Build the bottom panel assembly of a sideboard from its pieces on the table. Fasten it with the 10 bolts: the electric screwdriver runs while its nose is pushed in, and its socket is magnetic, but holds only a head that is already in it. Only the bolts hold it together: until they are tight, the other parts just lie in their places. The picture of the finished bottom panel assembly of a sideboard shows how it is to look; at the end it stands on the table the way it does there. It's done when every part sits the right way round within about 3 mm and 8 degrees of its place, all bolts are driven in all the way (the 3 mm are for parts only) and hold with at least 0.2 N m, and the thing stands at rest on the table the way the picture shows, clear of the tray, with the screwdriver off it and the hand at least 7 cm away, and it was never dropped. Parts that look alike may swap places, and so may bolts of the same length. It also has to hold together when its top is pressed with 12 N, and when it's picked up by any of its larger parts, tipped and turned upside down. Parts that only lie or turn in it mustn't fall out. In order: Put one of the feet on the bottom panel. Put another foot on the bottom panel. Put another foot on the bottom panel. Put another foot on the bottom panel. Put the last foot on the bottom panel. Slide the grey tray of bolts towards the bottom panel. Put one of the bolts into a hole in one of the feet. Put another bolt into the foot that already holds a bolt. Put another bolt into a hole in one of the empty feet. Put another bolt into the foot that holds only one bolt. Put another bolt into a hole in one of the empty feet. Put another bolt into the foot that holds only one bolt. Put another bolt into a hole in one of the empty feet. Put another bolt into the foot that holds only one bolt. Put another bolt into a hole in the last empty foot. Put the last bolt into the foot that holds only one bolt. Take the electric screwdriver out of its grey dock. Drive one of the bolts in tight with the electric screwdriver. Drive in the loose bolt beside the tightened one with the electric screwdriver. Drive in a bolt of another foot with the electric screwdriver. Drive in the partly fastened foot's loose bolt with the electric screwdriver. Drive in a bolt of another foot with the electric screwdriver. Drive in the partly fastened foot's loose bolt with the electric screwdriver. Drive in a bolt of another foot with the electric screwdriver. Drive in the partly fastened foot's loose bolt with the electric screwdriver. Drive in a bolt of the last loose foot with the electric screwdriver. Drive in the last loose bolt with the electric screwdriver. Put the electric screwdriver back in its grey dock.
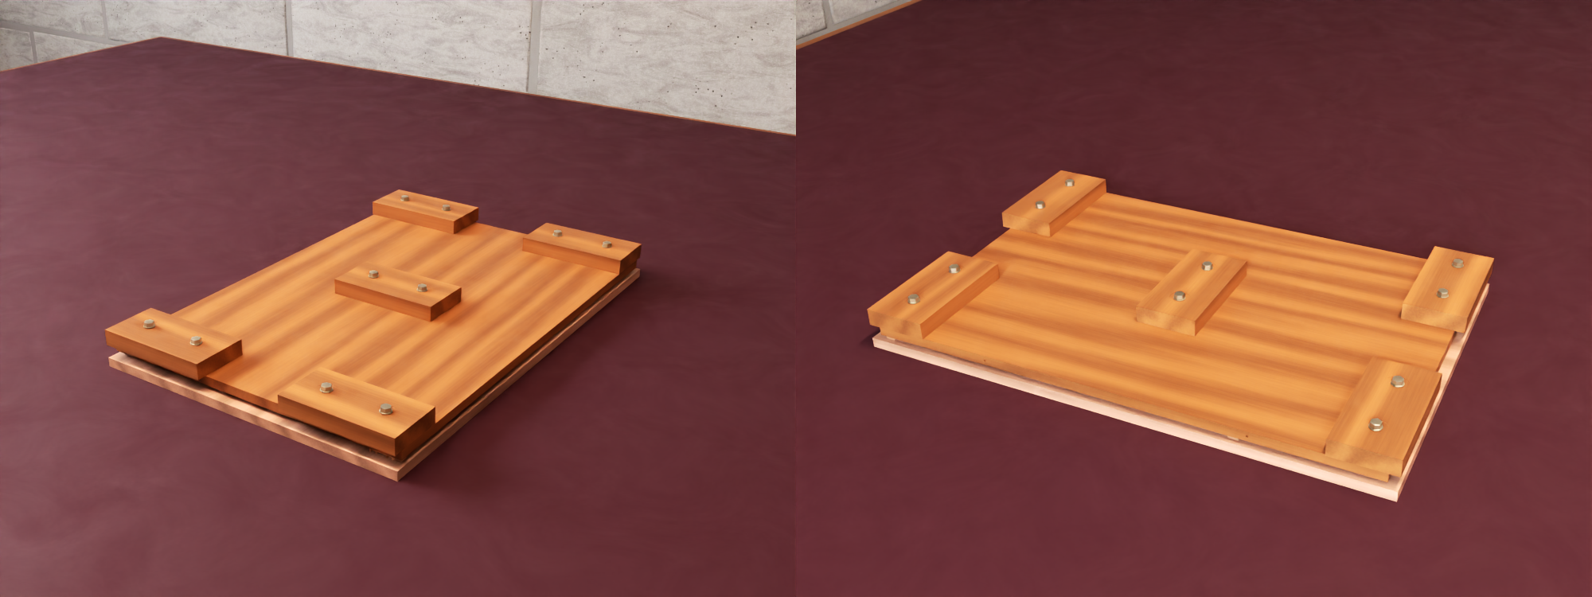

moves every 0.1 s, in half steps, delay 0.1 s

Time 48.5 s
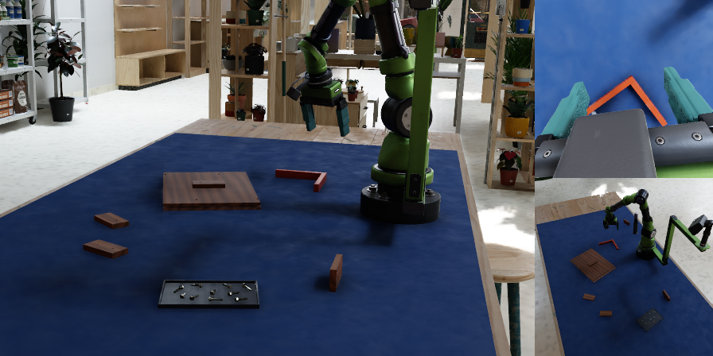C514 R547580708523594524572500431094e553482632

R593502547496530505500
R591502548497530502500
R591504548498532504500
R592508550498532504500
R592510550498530504500
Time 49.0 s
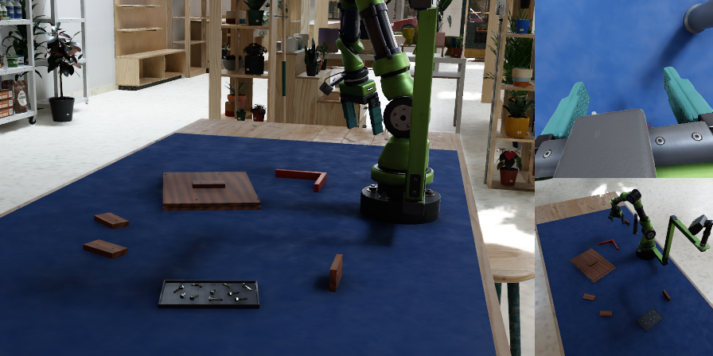C514 R572581722524596513548500412094e548487648

R592512550497530507500
R592516550499532506500
R592518550499530506500
R589518549499528506500
R564522535501520504500
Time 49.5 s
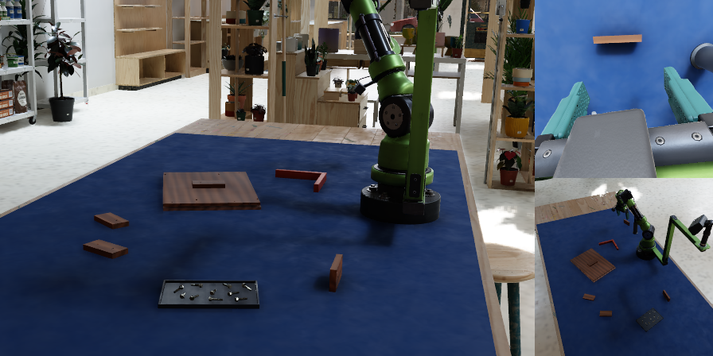C514 R597586736521598504521499402094e551497672

R532528517501510502500
R511520505502504499500
R503508500
hold
hold
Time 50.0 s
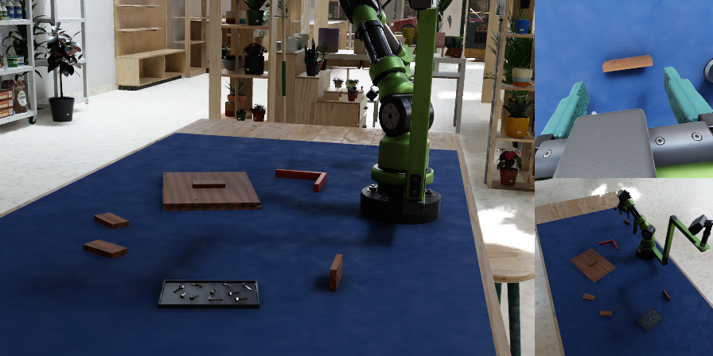C514 R601590739521598503516500401094e553500677

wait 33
R500502500501500494500
R502504499502502486500
R503508498503502476500
R503510498503502470500
R503512500506502467500
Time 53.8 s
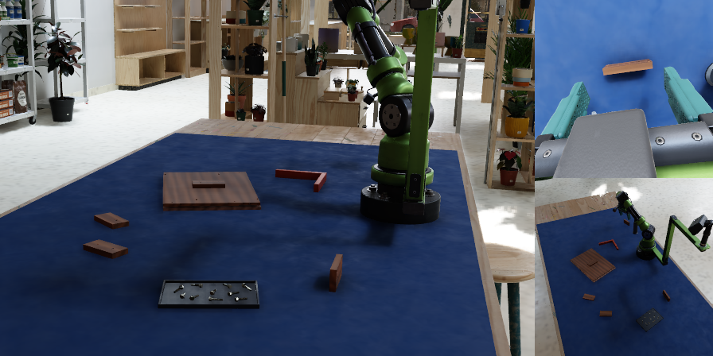C514 R602591738531595505515500401094e548502676

R503516498504502465500
R503518498503502463500
R503520498503502463500
R503524498504502465500
R502528499504502465500
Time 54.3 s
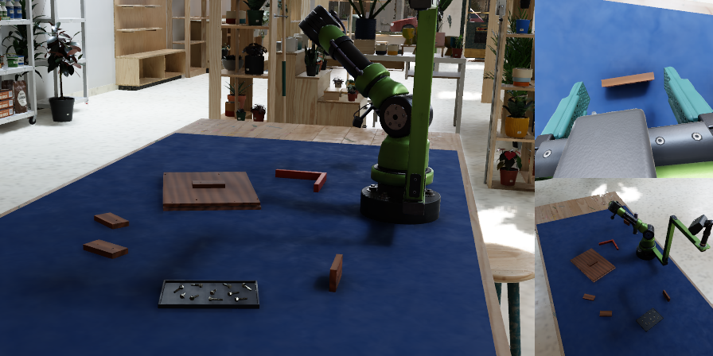C514 R602596738563577508513500401094e525520675

R500534497502502469500
R500538497503500476500
R500536500502500486500
R500532500499500496460
R500520500500500500460
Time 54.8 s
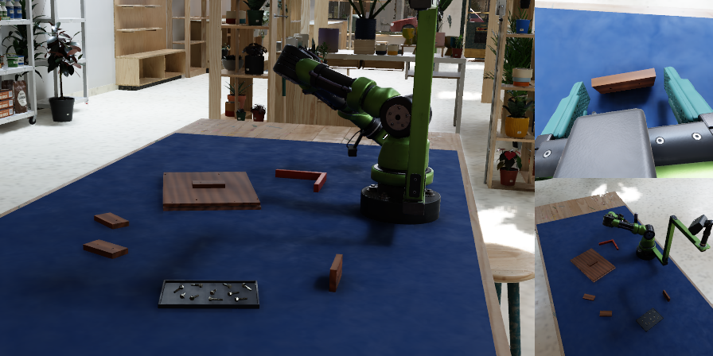C514 R603606738578561510512500401094e516538675

R500508500500500500460
hold
R500500500498500501460
R500500500500500500460
R500500500500500500490
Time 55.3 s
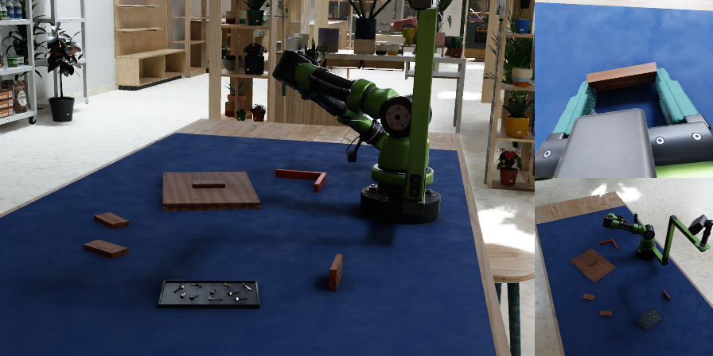C514 R603607737578562509512500401075e516539675

R500500500500500500490
R500500500500500500490
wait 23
R500496500
R500482500
R494464499500498503500
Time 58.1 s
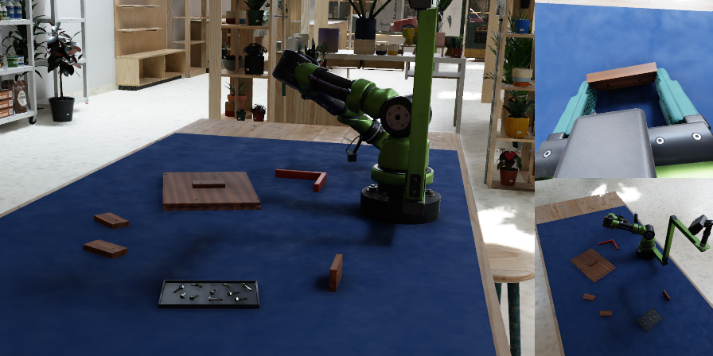C514 R603606737578561510512500401075e516538675

R468452493498490511500
R439450487498480521500
R416460482494470529500
R402472477490466534500
R397478476487464534500
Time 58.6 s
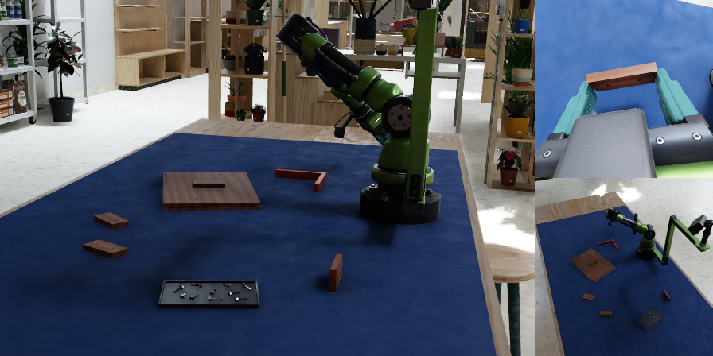C514 R585594733560577521534500406075e520512660

R394480475484462533500
R394482472481462536500
R392484469480462534500
R390486466478462531500
R390488466474462529500
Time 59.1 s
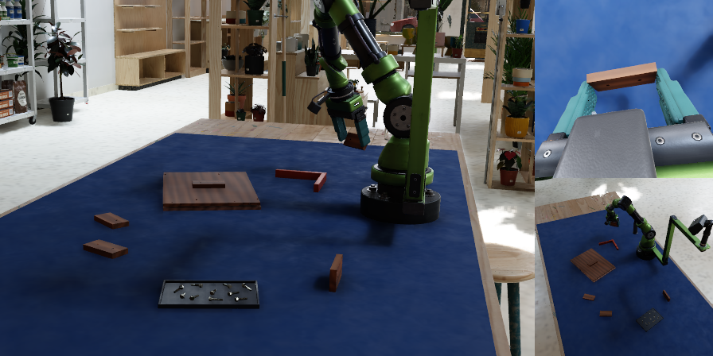C514 R555589724525595521565500424075e537492647

R390492466471462528500
R391498465470462527500
R393502464469460525500
R394504462467460523500
R396506461465462520500
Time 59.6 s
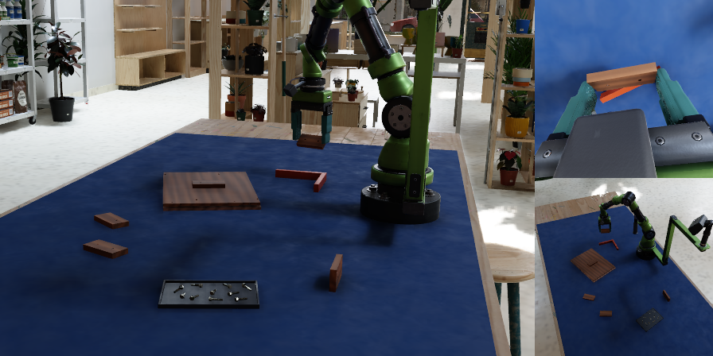C514 R526588713498600496589500454075e542490651

R397510463463462517500
R400516463462462512500
R404518463461462511500
R404520463463462510500
R406520464463464507500
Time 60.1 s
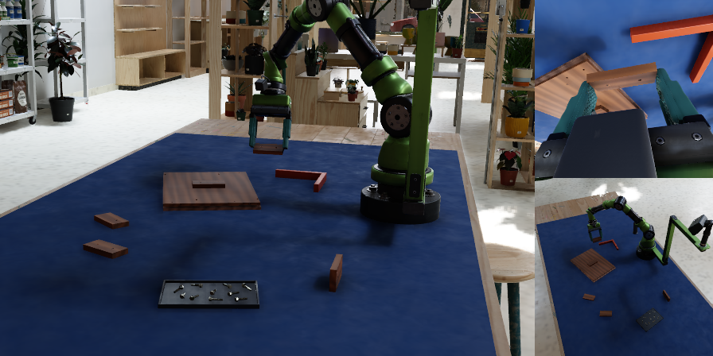C514 R501592703495593463599499486075e534500661

R412524462464466501500
R421528465467468499500
R449532477478480501500
R480532492491492501500
R494520499
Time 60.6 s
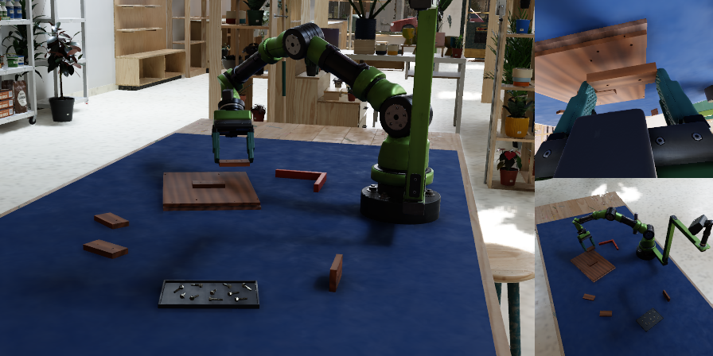C514 R482599694508579439599500514075e522522673

R498506501
hold
hold
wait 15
R498502511
R497506524
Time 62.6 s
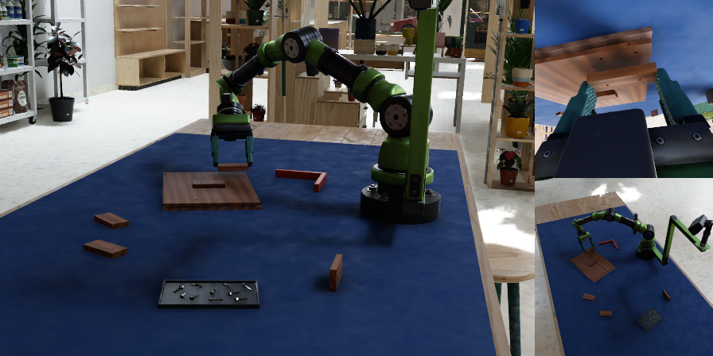C514 R481601695508579439599500514075e521525674

R497512524500502500500
R496514515
R499514508
R500514503500500500515
R500508500
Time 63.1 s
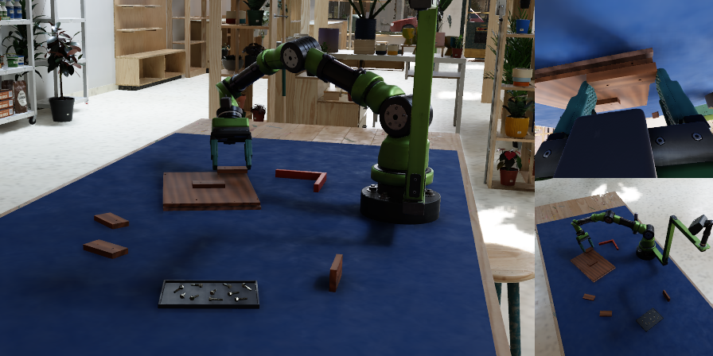C514 R481604699508579439599500513075e521530677

R500504500
hold
hold
hold
hold
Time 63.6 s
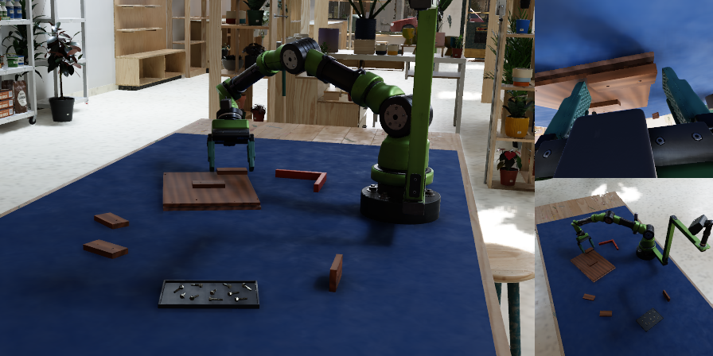C514 R481605699508579439599500513090e521531677

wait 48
R500490500
R500470500
R491454484503490500504
R481448460511472502500
R470450438518458504500
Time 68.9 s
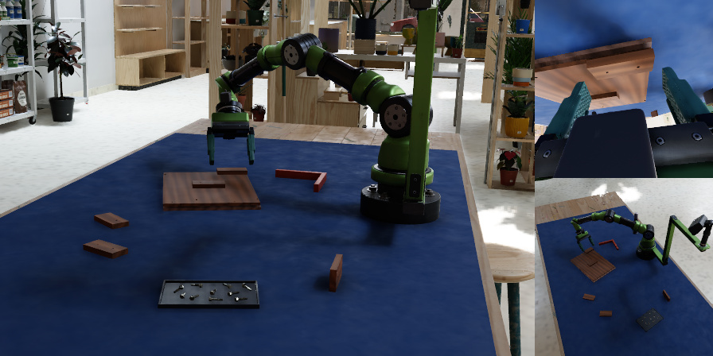C514 R480599698509579440599500516090e521527676

R462460426519450506500
R456470421519446509500
R452474419520444510500
R451476417518444512500
R448480417516444516500
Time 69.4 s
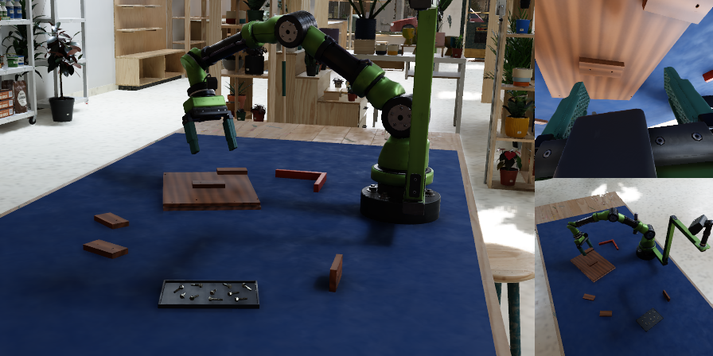C514 R470589677526590464580500560094e516514656

R447486415514444517500
R446490414513444518500
R444494412511444522500
R444498412509442523500
R446500408506442523500
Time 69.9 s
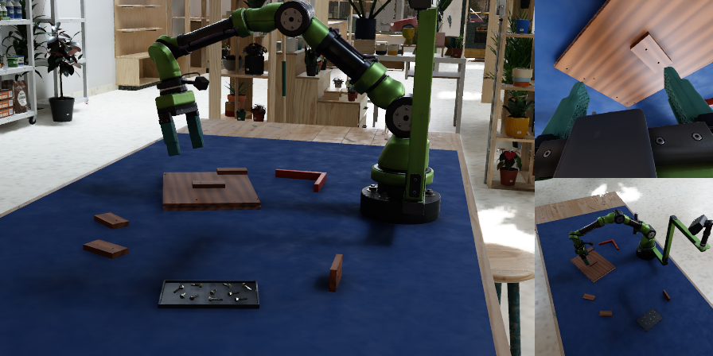C514 R455585653521597491537500593094e515508639

R445502406503444522500
R445508406502444523500
R445514409497444524500
R442518409495444523500
R441522407495444523500
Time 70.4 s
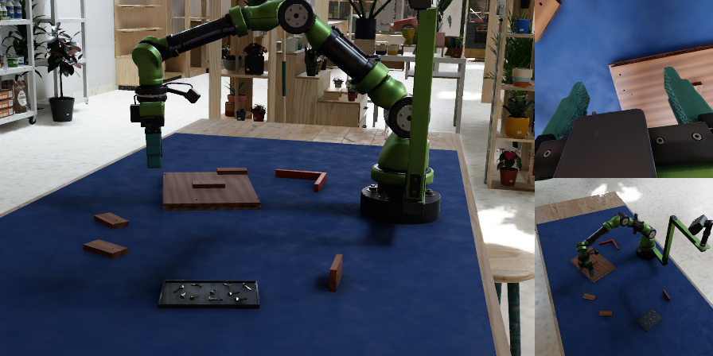C514 R441587627502600500482500598094e515508629

R445524406491444521500
R450524413490446520500
R461528432490458517500
R478532462494478509500
R491526487497492502500
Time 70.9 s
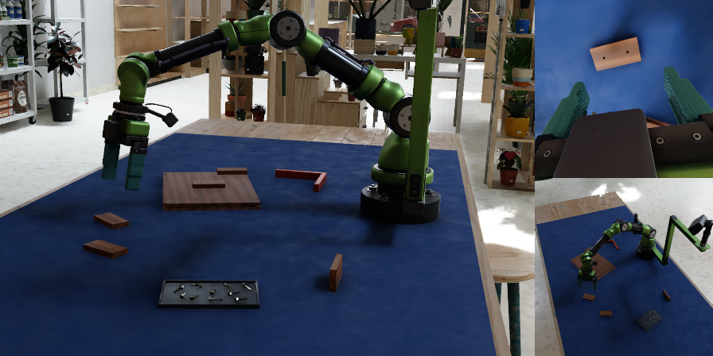C514 R427594602485598488436500577094e508517624

R498512497
R500504503498500501500
R501502502
hold
hold
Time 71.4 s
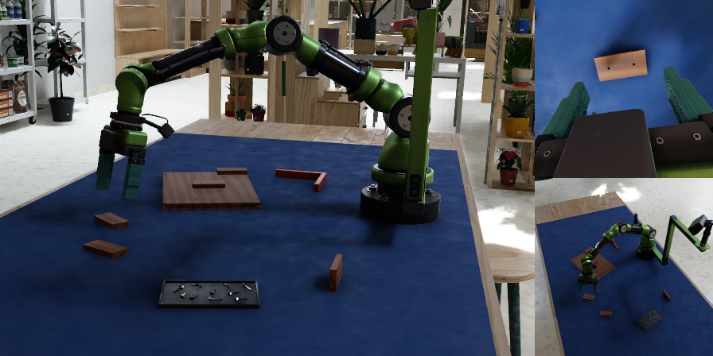C514 R427597601484598486434500575094e508517625

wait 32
R495508493498500501500
R488520487498502504500
R486536483496502505500
R486546483496502505500
R491544487
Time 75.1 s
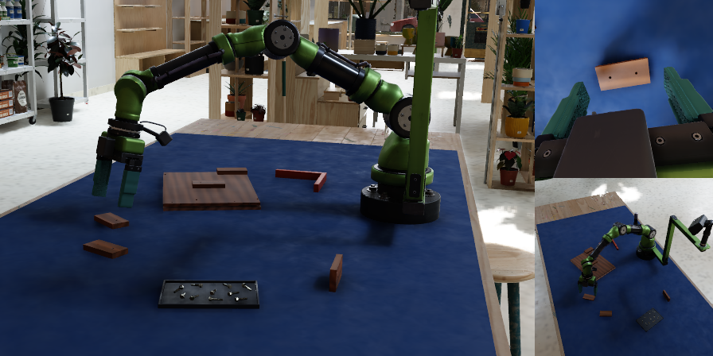C514 R424603598482597484435500576094e506522624

R497534495498500501460
R500522500498500501460
R500508500498500501460
R500500500500500500460
R500500500500500500490
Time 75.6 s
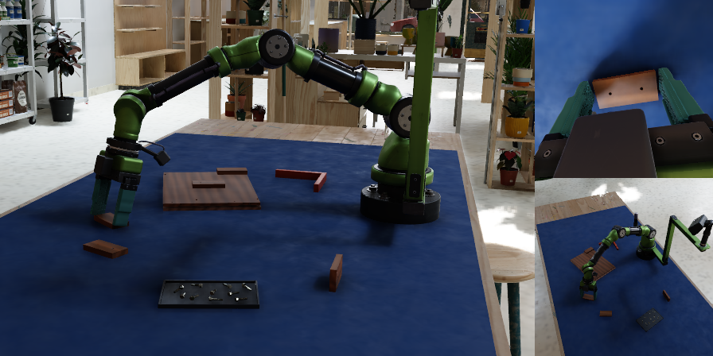C514 R423609597480597483435500576075e504524624

R500500500500500500490
R500500500500500500490
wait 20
R500496500
R500482500
R505464504500496500500
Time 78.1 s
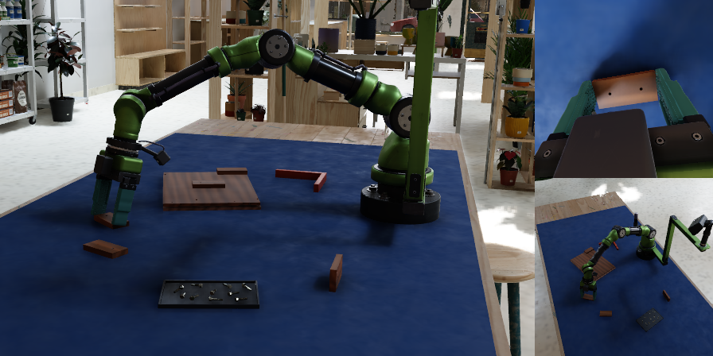C514 R423608597481597483435500576075e505523624

R519448513500484500500
R537444525500470500500
R554456535500456500500
R567472543500446500500
R573484546500442497500
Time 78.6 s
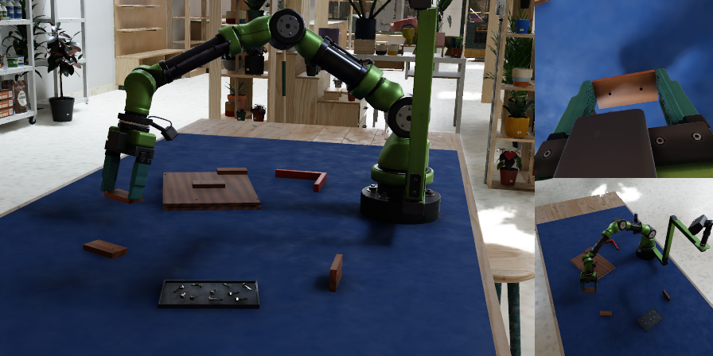C514 R433596603485596478417499556075e513510634

R571490548500442497500
R568498547500442500500
R567508546500444500500
R565518542500446497500
R556524536500452497500
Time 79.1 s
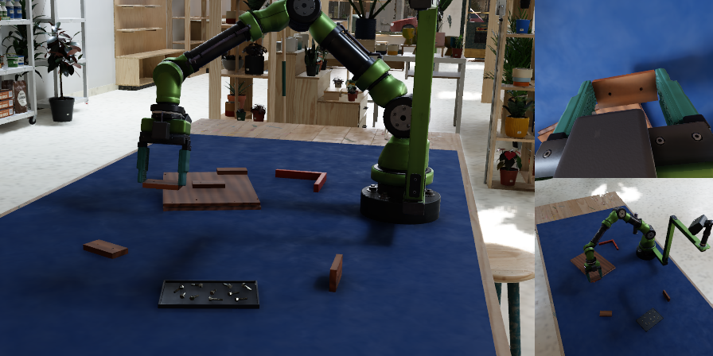C514 R452595617498597474400499505075e521504647

R535530522500472500500
R513530508500490500500
R503518500
R500506500
hold
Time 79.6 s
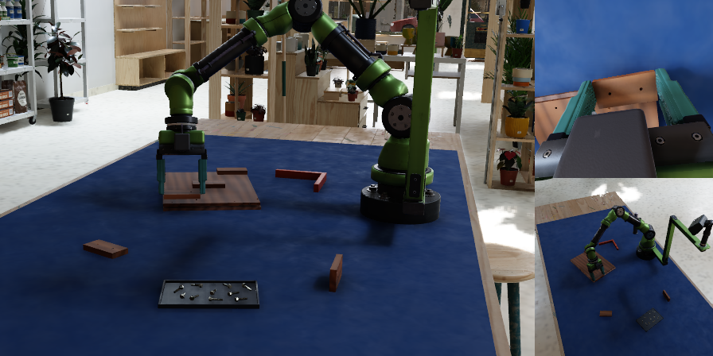C514 R458602621504597474401500486075e521506650

hold
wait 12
R497502507
R495504521
R495510528
R497514520
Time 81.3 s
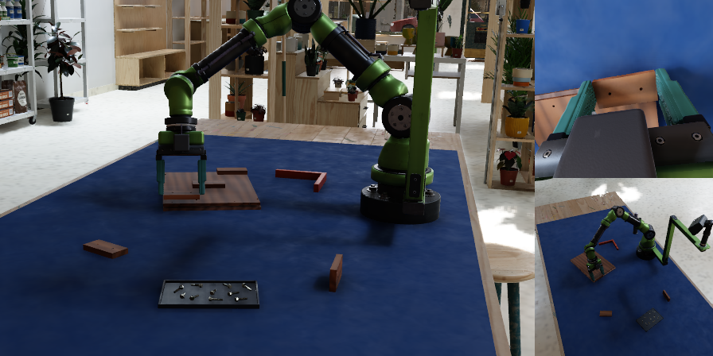C514 R457602624504597474401500487075e520507651

R498516511
R499514506
R498510501500502500515
hold
R500506500
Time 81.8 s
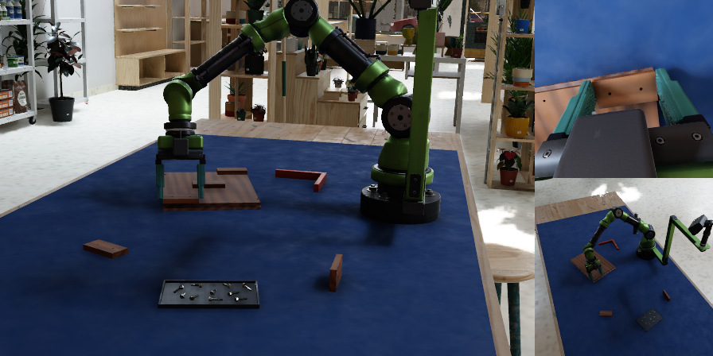C514 R457605626504597474401501487075e519508652

hold
hold
hold
hold
hold
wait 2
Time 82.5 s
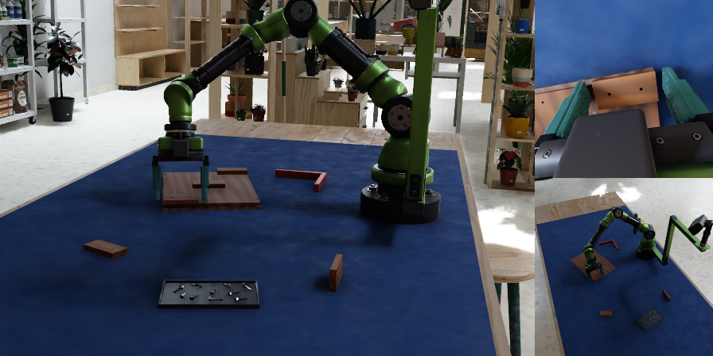C514 R457606626503597474401500487090e519508652

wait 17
R500498500
R500498500500500500460
R500498500500500500460
R500500500500500500460
R500500500500500500460
R500500500500500500490
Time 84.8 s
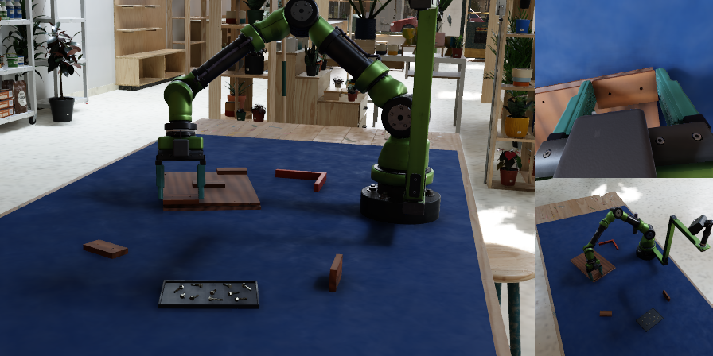C514 R457605626503597474401500487075e519508652

R500500500500500500490
R500500500500500500490
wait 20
R500494500
R500480500
R497464507
R495452528
R494450553
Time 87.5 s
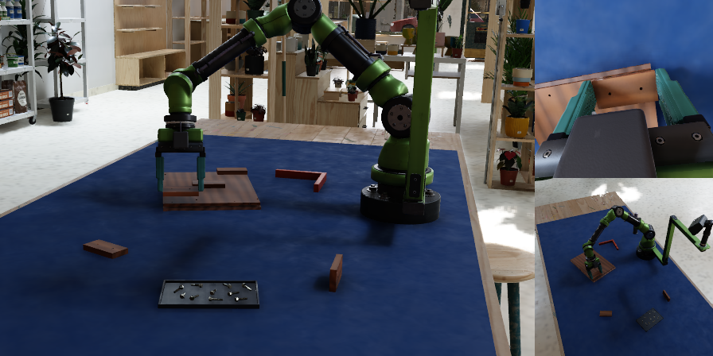C514 R456600627503597474401500487075e521506652

R493466576
R489482591
R487492595
R487498595
R490502593
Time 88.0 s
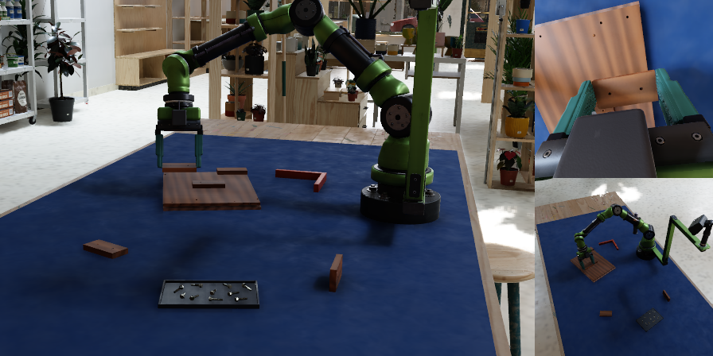C514 R453593653504596474401500487075e523509660

R490506593
R490510596
R490516593500498500500
R491524587
R493528569
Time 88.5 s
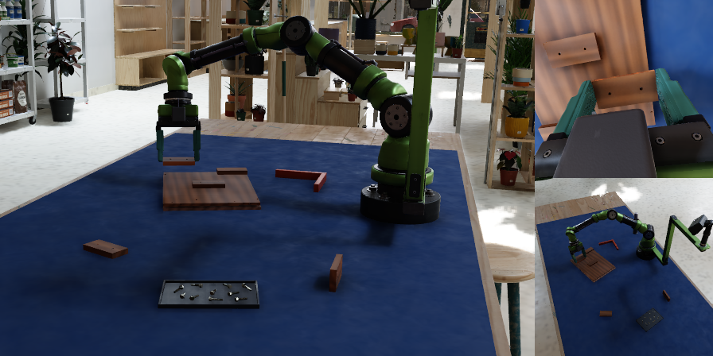C514 R449596679504596474401500486075e518522669

R496532540
R499530516
R500518503
hold
hold
